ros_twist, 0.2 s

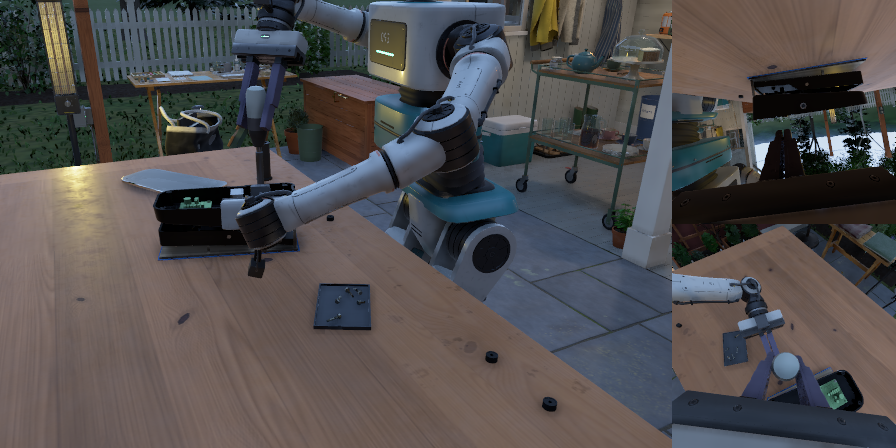R 478 190 1061, 32 38 -87, 77 -64 0, 37. L 473 192 909, -17 -96 -21, 98 -18 0, 3. Base. Camera 646 1205 1282, -28 -88 -38, -95 30 0

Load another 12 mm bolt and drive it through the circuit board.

right_twist: {linear: {x: 0.004, y: -0.002, z: -0.005}, angular: {x: 0.00, y: 0.00, z: 0.00}}
right_gripper: {position: 0.027}
left_twist: {linear: {x: -0.010, y: -0.008, z: -0.008}, angular: {x: -0.51, y: 0.08, z: -0.02}}
left_gripper: {position: 0.000}
cmd_vel: {linear: {x: 0.000, y: 0.000}, angular: {z: 0.00}}
